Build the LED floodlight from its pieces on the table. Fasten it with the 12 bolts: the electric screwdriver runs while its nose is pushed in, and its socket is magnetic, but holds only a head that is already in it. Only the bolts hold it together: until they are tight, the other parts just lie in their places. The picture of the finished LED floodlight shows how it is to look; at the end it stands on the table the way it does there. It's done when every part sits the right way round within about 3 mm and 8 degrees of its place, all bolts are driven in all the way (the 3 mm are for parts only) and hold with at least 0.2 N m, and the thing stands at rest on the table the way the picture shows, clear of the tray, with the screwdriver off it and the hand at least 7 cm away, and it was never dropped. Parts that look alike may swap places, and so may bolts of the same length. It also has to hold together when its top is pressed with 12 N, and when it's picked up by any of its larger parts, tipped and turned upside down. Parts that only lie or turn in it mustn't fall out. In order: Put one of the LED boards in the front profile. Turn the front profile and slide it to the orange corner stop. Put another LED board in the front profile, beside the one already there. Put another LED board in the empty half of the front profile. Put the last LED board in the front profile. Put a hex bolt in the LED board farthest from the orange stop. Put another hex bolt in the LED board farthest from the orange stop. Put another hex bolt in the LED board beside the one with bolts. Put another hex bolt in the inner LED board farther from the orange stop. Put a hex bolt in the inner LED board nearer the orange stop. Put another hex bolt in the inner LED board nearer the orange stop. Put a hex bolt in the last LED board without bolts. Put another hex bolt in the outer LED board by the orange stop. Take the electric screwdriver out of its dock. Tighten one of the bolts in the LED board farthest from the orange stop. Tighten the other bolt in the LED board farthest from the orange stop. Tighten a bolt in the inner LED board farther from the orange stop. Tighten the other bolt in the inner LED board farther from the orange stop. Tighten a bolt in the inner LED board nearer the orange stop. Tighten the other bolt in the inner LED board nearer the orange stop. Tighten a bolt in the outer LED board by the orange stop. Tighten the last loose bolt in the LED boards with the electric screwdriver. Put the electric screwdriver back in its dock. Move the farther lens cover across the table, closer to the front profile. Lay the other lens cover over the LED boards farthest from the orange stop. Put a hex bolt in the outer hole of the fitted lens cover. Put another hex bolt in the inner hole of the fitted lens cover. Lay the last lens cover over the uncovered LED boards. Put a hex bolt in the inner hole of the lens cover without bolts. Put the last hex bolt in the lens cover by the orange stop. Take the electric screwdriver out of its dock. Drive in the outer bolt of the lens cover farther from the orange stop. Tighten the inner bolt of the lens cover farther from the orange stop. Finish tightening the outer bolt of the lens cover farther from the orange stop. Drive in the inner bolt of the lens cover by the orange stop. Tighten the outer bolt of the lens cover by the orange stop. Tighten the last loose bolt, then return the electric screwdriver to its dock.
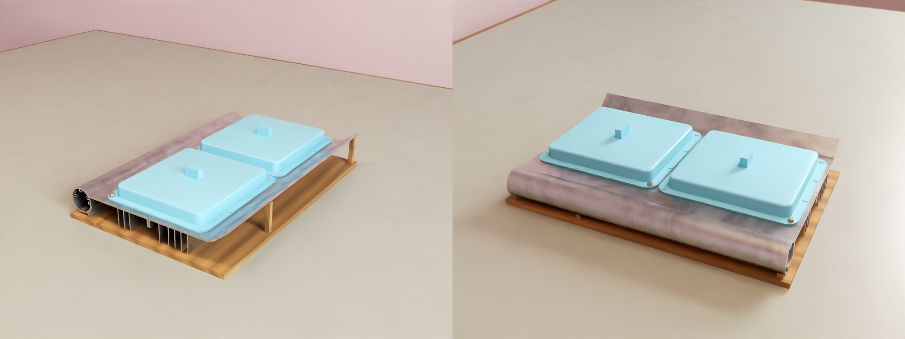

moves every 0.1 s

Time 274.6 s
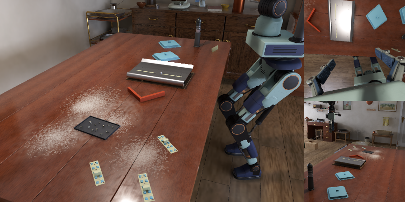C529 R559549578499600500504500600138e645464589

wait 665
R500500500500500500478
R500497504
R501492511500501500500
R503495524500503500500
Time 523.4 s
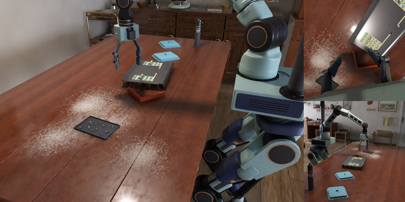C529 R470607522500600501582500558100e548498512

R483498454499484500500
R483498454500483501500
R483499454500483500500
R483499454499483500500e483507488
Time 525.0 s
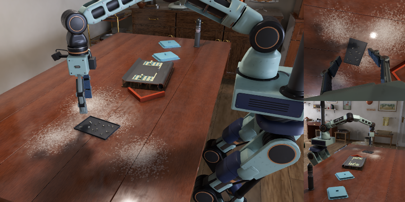C529 R437613444500600500494500600100e514519480

R496513490500496501500
hold
hold
hold
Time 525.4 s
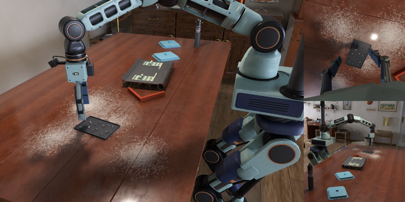C529 R436616442499600500490500599100e512521478

hold
R500500500
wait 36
R500499501500497500460
R501498501500492500460
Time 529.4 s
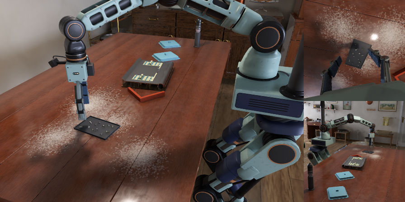C529 R436616442499600500488500599100e512521478

R501498502500484500460
R502499503500476500460
R502502504500470499460e500507509
R502503504499467499460
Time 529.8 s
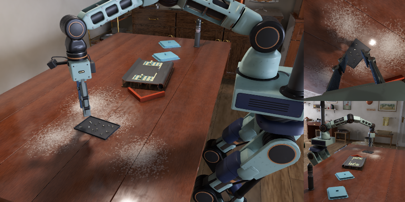C529 R436615443499600500462500592053e513522481

R501504504499468500464
R502504504500467500500
R502504504500467500500
R502504505499467500500e500508509
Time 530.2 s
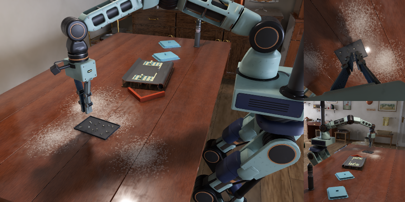C529 R437617444500600499418501557010e513524484

R502504504499467500500
R501505503499466500500
R501505504499467500500
R501506505499467500500e499509508
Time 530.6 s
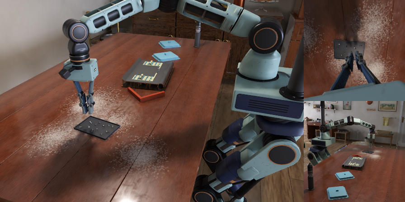C529 R438619446501600498401501510009e513528487

R501506504499466500500
R501506503499467500500
R502506504499467500500
R502506504499466500500e500509508
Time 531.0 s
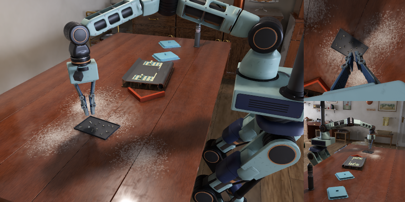C529 R438622448502600498408502460009e512531490

R502506504499467501500
R502507503499469501500
R502507503499473500500
R501507502499480500500
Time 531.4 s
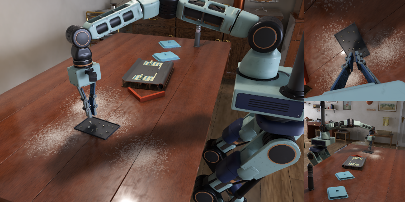C529 R439625449503600498436500423009e512534493

R501506502500488500500
R500503501500495500500
hold
hold
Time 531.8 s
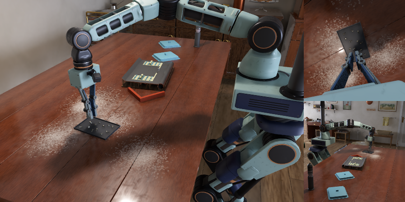C529 R439626450503600498445500417009e512535493

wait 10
R500501500
R498502501
R497503502
R496504502e499507500
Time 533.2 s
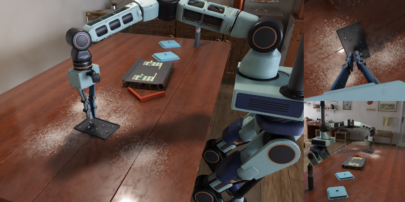C529 R439627450503600498445500417009e512536493

R496504502
R496504502
R497504501500501500500
R497504501
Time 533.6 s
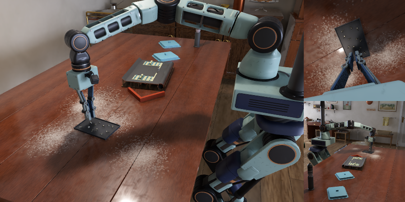C529 R437628451503600498445500417009e511539492

R496503502
R496503502
R497504502
R497504502
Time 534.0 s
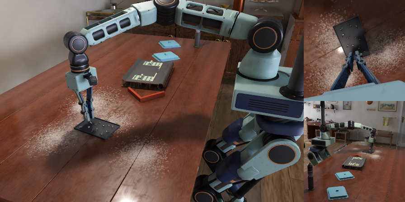C529 R436630452503600498444500417009e511540491

R497504502
R498504501500501500500
R499505500
R499505500
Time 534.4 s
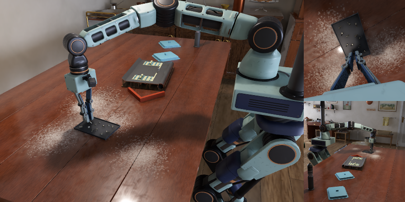C529 R435632453503600498443500418009e510542491

R500505501
R500505501
R500505500
R500505500
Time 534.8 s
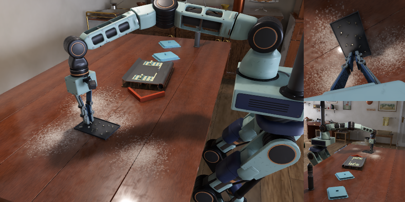C529 R435634453503600498443500418009e510543490

R500500500
hold
hold
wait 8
R500500500500500500495
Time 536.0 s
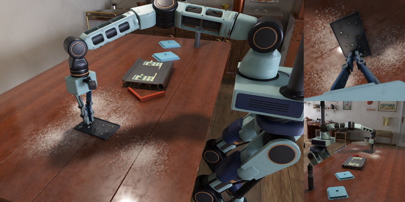C529 R435634453503600498443500418009e510543490

R500500500500500500495
R500500500500500500495
hold
hold
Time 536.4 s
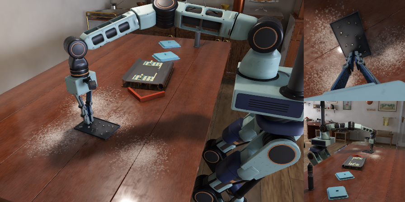C529 R435634453503600498443500418006e510543491

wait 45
R500497501
R502488503499502500500
R505481507498507498500
R510481515497515495500
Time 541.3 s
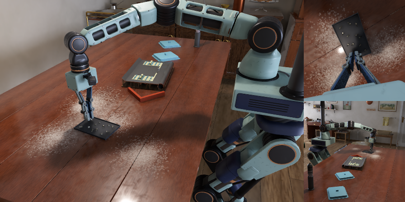C529 R435631454503600497441499419006e511540492

R515486522495523493500
R519489527493529491500
R521492530492533489500e516500534
R521495530492534488500
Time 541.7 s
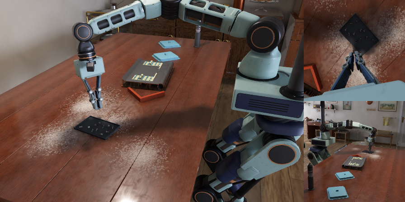C529 R444625465512598483413502452006e517537504

R521497529493533488500
R521496527493533488500
R520494525493533487500
R520494524493533486500e522503527
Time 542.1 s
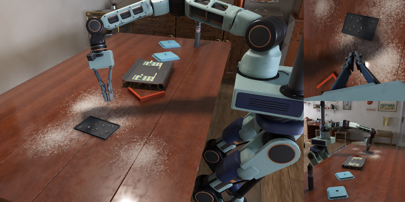C529 R452623475515593467401513493006e527536518

R518494523493532486500
R518493524493532486500
R517493524493532485500
R517493523492531485500
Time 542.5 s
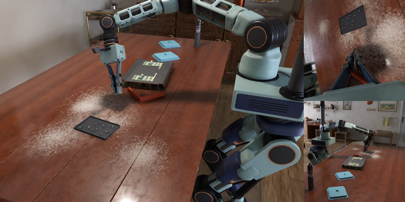C529 R462620486512585448417537542006e538536528

R516492524492532485500e529501524
R515492524491531485500
R513492524491531484500
R512493524491530484500
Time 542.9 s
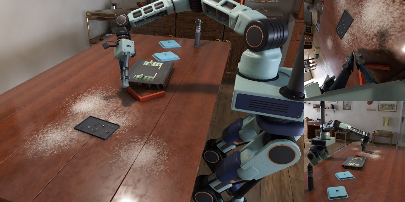C529 R469617497501575434455559567006e551536537

R512492525490531484500
R513493526489530484500
R511493527488529484500
R511493528487530484500e532502513
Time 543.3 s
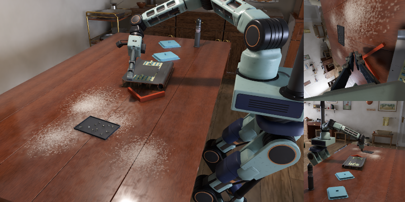C529 R474614506487566426498574567006e565534543

R510494529487529484500
R511494530487528484500
R510495531486528485500
R512495533484528485500
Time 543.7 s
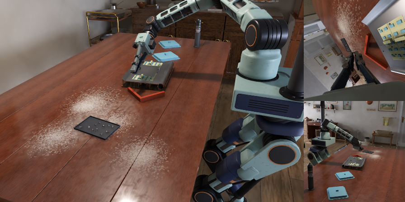C529 R479611520464554424546581537006e578534547

R513496535483528485500
R514496535483528486500e535500505
R515497537483528486500
R518500538481528487500
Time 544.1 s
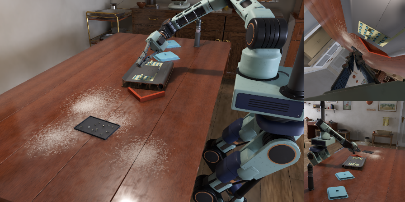C529 R485609534445545430567574496006e593533548

R520502539481527488500
R522501540480527489500
R523501541479527490500
R524502541479527491500e533502496
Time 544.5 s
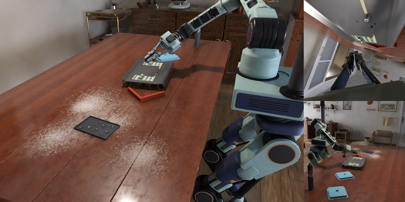C529 R496609553423536447564550442006e607534547

R527504541478526491500
R528506541479525493500
R528508541479525494500
R530512536480523495500
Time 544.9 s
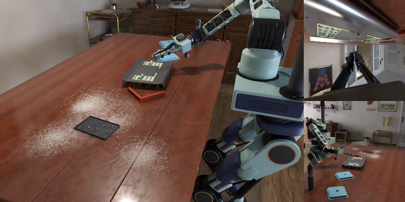C529 R506611569411531466542524412006e619535545

R527514528484519497500e524509495
R518515519490512498500
R509512511494507499500
R503507505
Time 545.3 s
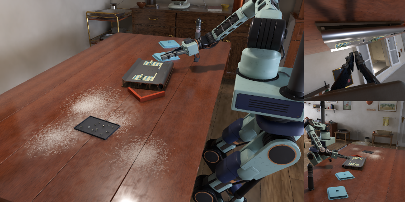C529 R517617579406529482520502402006e626538543

hold
R500500499
R500500499
hold
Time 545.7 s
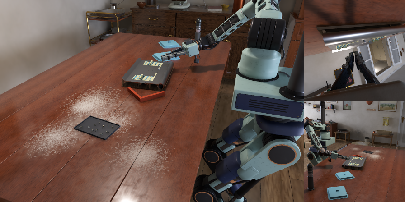C529 R517618580406529483518501402006e626539543

hold
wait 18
R499501503
R496503509
R494505515
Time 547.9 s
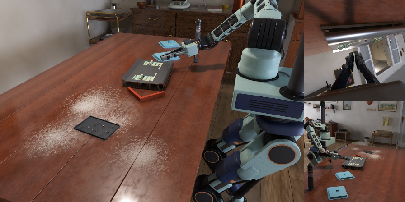C529 R516619582406529483518501402006e625540544

R492508519
R492509518500501501500
R494508515500501501500
R497506509
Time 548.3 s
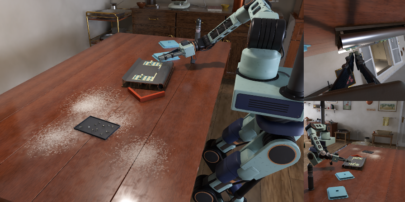C529 R513622590405528483518501402006e619546547

R498506506
R499506502
R500504501
R501502501
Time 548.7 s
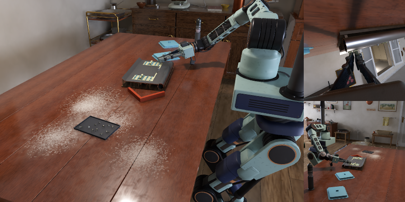C529 R513624591405528483518501402006e618548547

R501501500
hold
hold
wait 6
R499501500500501500500
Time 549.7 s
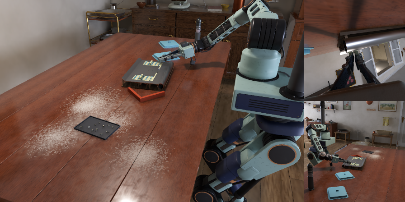C529 R513624591405528483518501402006e618548547

hold
R500501500500501499500
hold
hold
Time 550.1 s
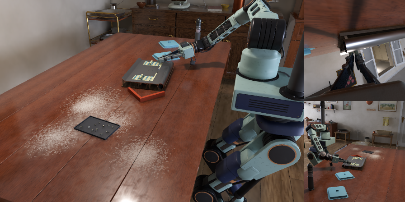C529 R513625591405529485516501401006e619548547

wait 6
R500501500
R500503500
R500504500e502508500
R500503500
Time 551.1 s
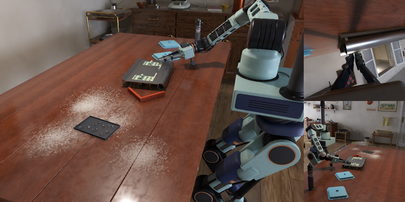C529 R513626591405529485516501401006e619549547

hold
hold
R500501500
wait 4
R500501500500500500500
hold
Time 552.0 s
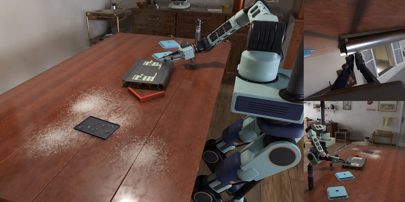C529 R513626591405528485516501401006e619550547

hold
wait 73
R500501500500500500504
hold
R501498500
